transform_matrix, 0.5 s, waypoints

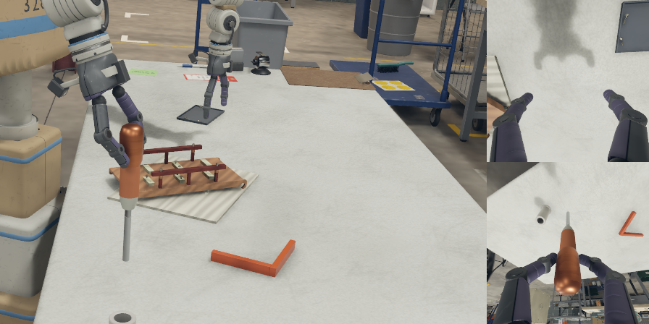R 535 -560 312, 42 -3 -91, 6 100 0, 29, tips 0 -23 145, 0 22 145. L 389 384 99, 0 0 -100, 6 100 0, 114, tips 0 66 146, 0 -65 147. Base. Camera 954 -1588 739, -22 91 -36, 96 27 9
right matrix: -0.903 0.060 0.425 0.535 0.054 0.998 -0.026 -0.560 -0.425 -0.001 -0.905 0.312; gripper: 0.029; thumb: 0.000 -0.023 0.145; index: 0.000 0.022 0.145
left matrix: -0.998 0.061 0.002 0.389 0.061 0.998 -0.002 0.384 -0.002 -0.001 -1.000 0.099; gripper: 0.114; thumb: 0.000 0.066 0.146; index: 0.000 -0.065 0.147
base: 0.000 0.000 0.000

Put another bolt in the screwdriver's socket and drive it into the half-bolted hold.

right matrix: -0.904 0.061 0.424 0.534 0.055 0.998 -0.026 -0.559 -0.425 -0.001 -0.905 0.313; gripper: 0.014; thumb: 0.000 -0.001 0.136; index: 0.000 -0.010 0.131
left matrix: -0.998 0.061 0.002 0.389 0.061 0.998 -0.002 0.385 -0.002 -0.002 -1.000 0.098; thumb: 0.000 0.065 0.146
base: -0.048 0.123 0.000
